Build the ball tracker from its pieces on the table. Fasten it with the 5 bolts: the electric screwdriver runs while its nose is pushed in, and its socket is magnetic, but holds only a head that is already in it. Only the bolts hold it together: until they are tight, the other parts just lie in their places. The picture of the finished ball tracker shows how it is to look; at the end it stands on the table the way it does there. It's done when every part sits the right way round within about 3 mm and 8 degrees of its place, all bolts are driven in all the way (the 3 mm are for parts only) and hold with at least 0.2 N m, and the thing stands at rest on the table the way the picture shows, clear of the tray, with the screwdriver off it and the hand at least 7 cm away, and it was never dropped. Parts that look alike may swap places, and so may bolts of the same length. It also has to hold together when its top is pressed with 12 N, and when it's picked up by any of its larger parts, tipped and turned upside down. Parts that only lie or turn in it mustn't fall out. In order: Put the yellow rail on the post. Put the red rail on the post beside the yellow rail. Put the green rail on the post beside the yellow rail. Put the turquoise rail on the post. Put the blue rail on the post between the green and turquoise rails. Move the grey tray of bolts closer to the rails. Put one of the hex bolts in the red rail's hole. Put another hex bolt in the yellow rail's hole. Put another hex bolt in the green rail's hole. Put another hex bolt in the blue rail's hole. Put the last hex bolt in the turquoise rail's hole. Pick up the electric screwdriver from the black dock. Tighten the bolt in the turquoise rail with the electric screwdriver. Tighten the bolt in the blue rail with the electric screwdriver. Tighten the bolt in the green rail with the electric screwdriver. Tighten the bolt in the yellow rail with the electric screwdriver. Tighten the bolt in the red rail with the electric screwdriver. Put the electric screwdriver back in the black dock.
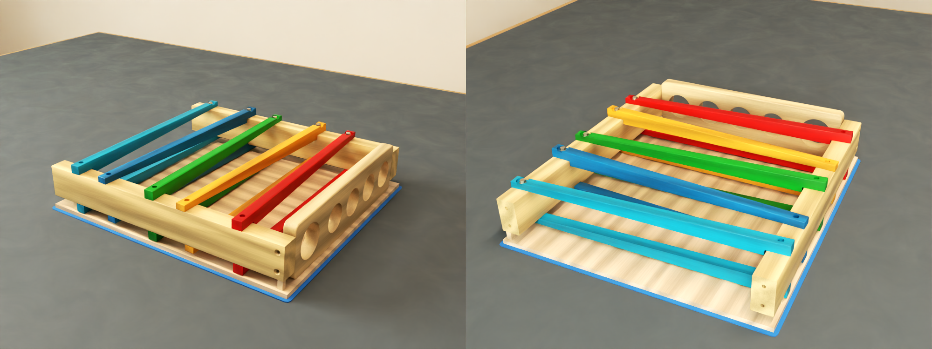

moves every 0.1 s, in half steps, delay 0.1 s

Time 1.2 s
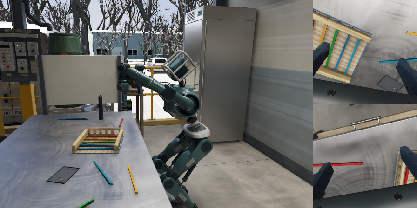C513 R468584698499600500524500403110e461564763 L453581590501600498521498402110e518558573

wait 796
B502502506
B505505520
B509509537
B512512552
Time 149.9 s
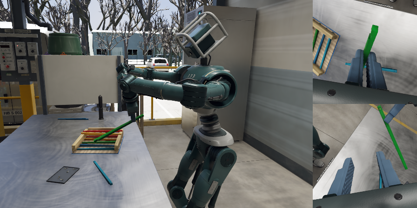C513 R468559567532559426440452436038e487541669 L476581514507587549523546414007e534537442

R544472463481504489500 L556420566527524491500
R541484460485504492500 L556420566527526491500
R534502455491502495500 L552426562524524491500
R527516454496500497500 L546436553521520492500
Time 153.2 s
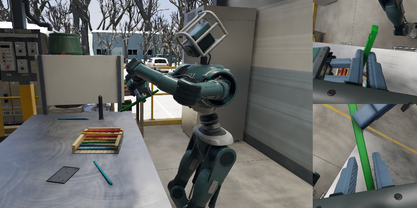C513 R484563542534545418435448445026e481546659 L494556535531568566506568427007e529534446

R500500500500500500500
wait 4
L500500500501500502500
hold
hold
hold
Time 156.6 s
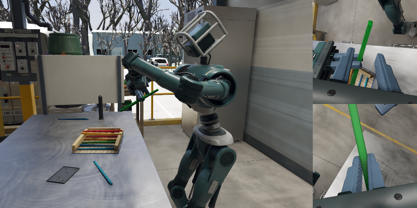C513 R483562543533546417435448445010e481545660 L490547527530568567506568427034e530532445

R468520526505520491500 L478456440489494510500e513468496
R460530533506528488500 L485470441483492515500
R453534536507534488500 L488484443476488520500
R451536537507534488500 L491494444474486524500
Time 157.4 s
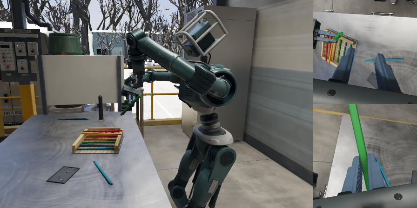C513 R467574555508549413411464471010e490545671 L484537502504588548504548412034e540523441

R449536538508536485500 L494494445474486524500
R449536538506536486500 L495492444474484524500e539488488
R449538538507536488500e509484509 L495492444472484525500
R452540539509536487500 L494492445472486525500
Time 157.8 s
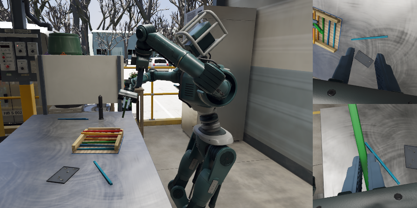C513 R457581562491554416403475494010e493543675 L483536491484594530508531405034e546521439

R454536538509534487500 L492490446472486525500
R457536539508534485500 L492490446474486524500
R453536540506534486500 L494490450474486524500
R451538541506536486500 L496490451475486521500
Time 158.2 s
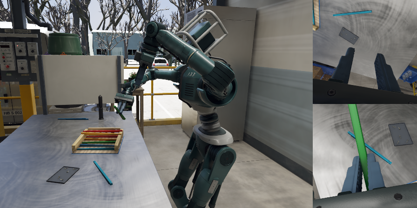C513 R448589570477560424403485517010e494541676 L481533479466594508514513402034e553520437

R451540541508536485500 L498490454478488519500
R451540541508538485500 L498492463483490515500
R451538541508538485500 L499496474487494511500
R453538540508536485500e488498488 L498498487494496505500
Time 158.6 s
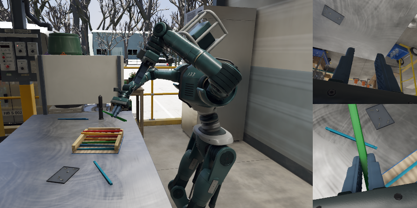C513 R437597578465567435409493541010e493540676 L481531469453588490522500402034e558521435

R457536539508534485500
R457536539507534488500 L500500500
R456540543507536488500
R453540545508536485500
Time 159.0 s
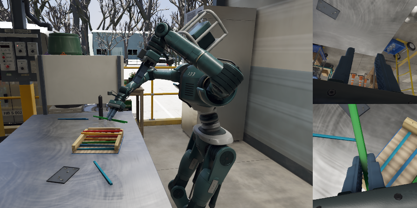C513 R428604586458574448422499562010e491541673 L481531468451586487523498403034e559521435

R453538545508536485500
R455536544508536485500e480502476
R456536543508536485500
R457536541507534488500
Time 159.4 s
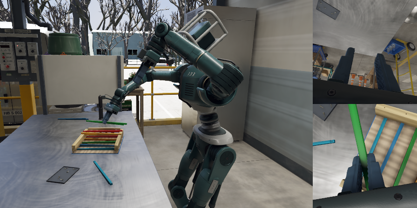C513 R418613595455582464441502581010e487542669 L481531468451586487523498403034e559521435

R458536538507534488500
R458536538507534488500 L500500500
R459538540508536485500
R462540541508534485500
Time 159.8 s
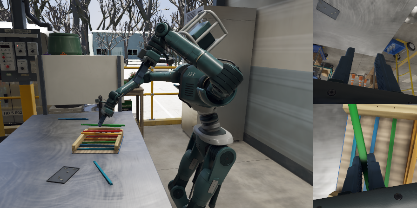C513 R409620602456588480463503593010e483545662 L481531468451586487523498403034e559521435

R467540538507532488500
R474544533506526490500
R481548525505520493500
R489548514503510496500
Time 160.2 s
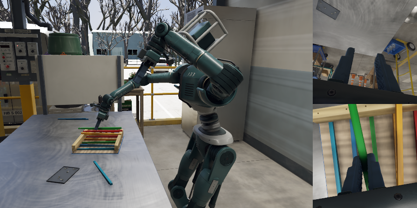C513 R401629610462592494485500599010e478549654 L481531468451586487523498403034e559521435

R497544504
R500534500500502500500
R498524501
R498514501
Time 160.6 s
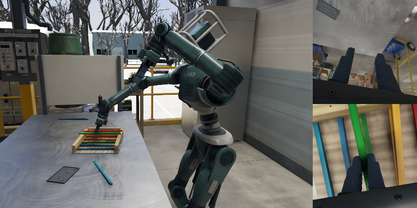C513 R400638612463593497490499600010e477554649 L481531468451586487523498403034e559521435

hold
hold
R500500500
hold
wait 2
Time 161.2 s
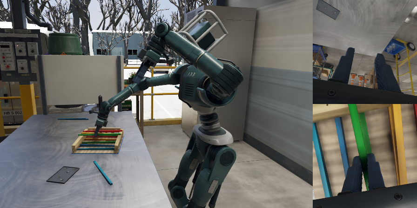C513 R400640612463593497490499600010e477555648 L481531468451586487523498403034e559521435

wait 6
R500504500500498500500
R499508498
R499512498
R499514498
R500512500e496500495
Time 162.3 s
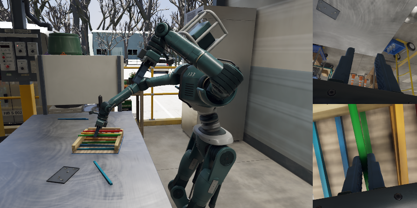C513 R399641611463593497490499599010e477556648 L481531468451586487523498403034e559521435

R501506502 Le501500502
R501502502
hold
hold
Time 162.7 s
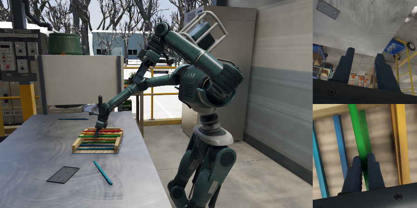C513 R399643612463593497490499599010e476556647 L481531468451586487523498403034e559521435

hold
hold
hold
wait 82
R500500500500500500515
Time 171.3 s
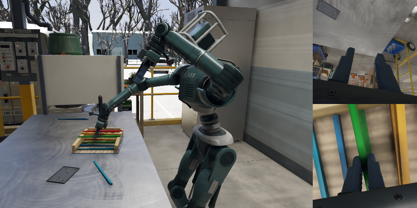C513 R400643612463593497490499599010e476556647 L481531468451586487523498403034e559521435

R500500500500500500514
hold
hold
R502498499
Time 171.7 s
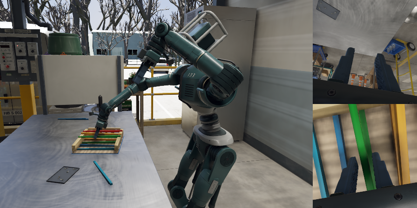C513 R400643612463593497490499599024e476556647 L481531468451586487523498403034e559521435

R502492499
R503482501
R503470501
R504462500499502498518
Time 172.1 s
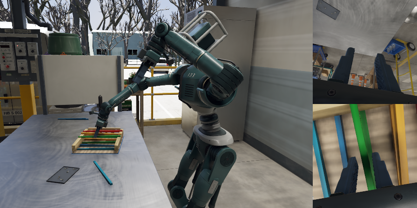C513 R400641612463593497490499599024e477555648 L481531468451586487523498403034e559521435

R503458496499508498500
R506464495498516496500
R513474494498524492500
R517486494497530490500
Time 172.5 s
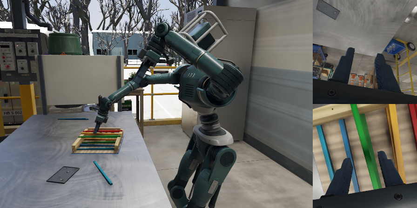C513 R401633611465594499497500600042e477550650 L481531468451586487523498403034e559521435

R520494490496534491500
R521500492496538491500
R521500492497540490500
R521498492500538491500
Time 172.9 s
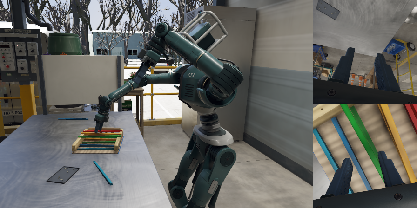C513 R405631609472596504523502597042e476549649 L481531468451586487523498403034e559521435

R521498492502536495500
R521498492502536495500
R521498492500538496500
R521496492501538497500
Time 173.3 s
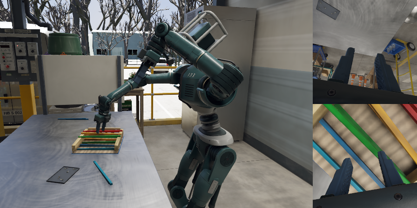C513 R409631608478597512548500588042e475548646 L481531468451586487523498403034e559521435

R520498495504536498500
R519498493505536497500
R521500492505538497500
R522498491504538500500
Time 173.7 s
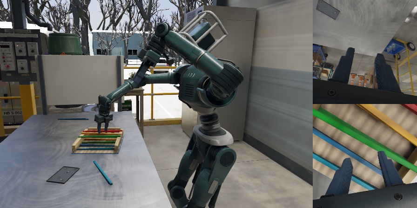C513 R413631606484597519570498571042e474548643 L481531468451586487523498403034e559521435

R522498494505538502500
R522496494508538503500
R520498495508536503500
R519498493509536505500
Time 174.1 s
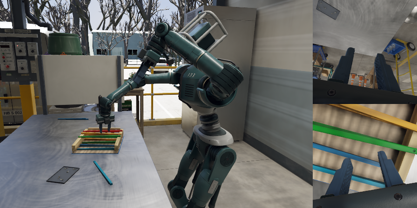C513 R417630605489596527587496549042e473548640 L481531468451586487523498403034e559521435

R519498493510536506500
R520498495510534506500
R517498494509530505500e495494480
R512498497506524504500 Le500500500
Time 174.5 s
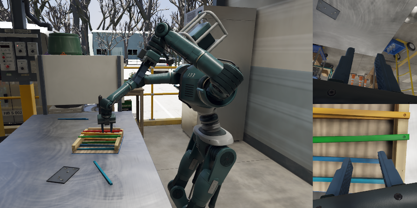C513 R421630604493593536597498526042e472548636 L481531468451586487523498403034e559521435

R507498497504516503500e499498489
R505498497501510502500
hold
R498500501
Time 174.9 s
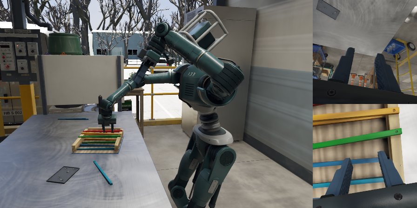C513 R422630603495592538599499515042e471547633 L481531468451586487523498403034e559521435

hold
hold
hold
B500500505
B500499518
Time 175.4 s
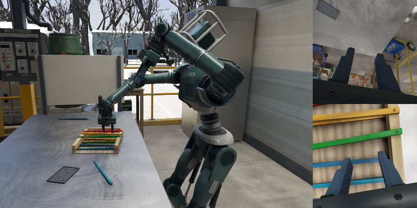C513 R422629604495592538599499515042e471547633 L481531468451586487523498403034e559521435

B501499535
B501499550
B501498561
B501498569
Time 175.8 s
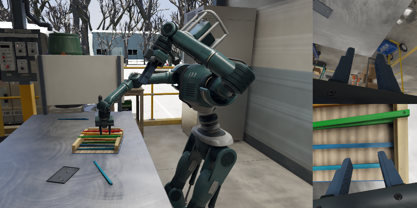C513 R419629590492592538597499524042e466547624 L489531460453586482532498405034e570521434

B502498572
B502498571
R500500500501500502500 B501498565
B501498556
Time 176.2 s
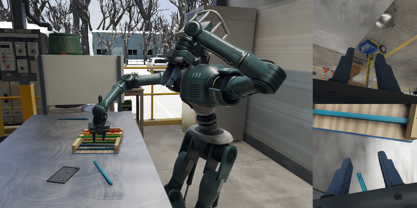C513 R417629559484592535590499543042e456547602 L512531446457586473550498414034e597521437

B501499543
B500499527
B500500511
hold
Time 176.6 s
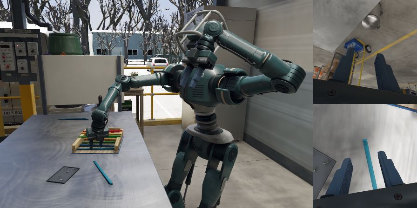C513 R419629539479592533584499555042e452547586 L528531440461586468561498421034e613521442

hold
hold
hold
hold
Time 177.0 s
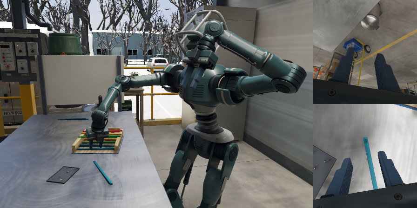C513 R419629539479592533584500555042e452547586 L528531440461586468562498421034e613521442

hold
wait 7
R500508500
R500516500
R499532503
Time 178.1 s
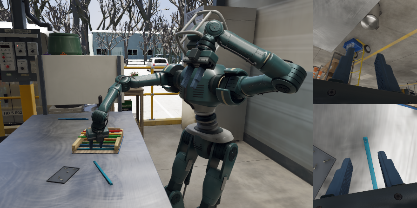C513 R419630539479592533584500555042e452547586 L529531440461586468562498421034e613521442

R497546504
R498558505
R496558506500502500500
R496552506
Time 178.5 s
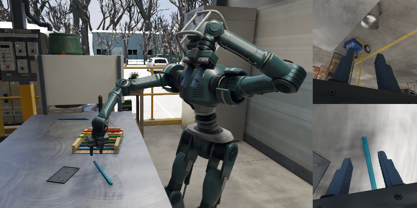C513 R418640540479592533584499555042e453553584 L529531440461586468562498421034e613521442

R496544506500500500500
R498532505
R497520504
hold
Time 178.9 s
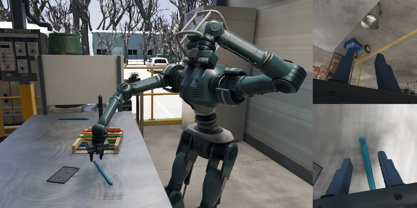C513 R418649541479592534584499554042e455559582 L529531440461586468562498421034e613521442

hold
hold
R500500500
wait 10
R500504500
R499510503
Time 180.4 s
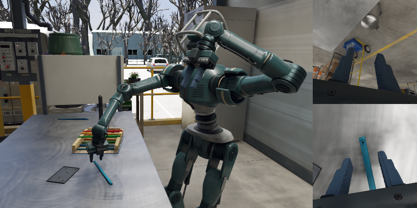C513 R418649541479592533584499554042e455560582 L529531440461586468562498421034e613521442

R499518503
R499522503500500500488
R501522502
R501516502
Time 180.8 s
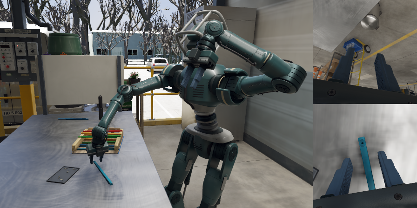C513 R418652542479592534584499554042e456562581 L529531440461586468562498421034e613521442

R501512502
hold
hold
R499500498500500500470
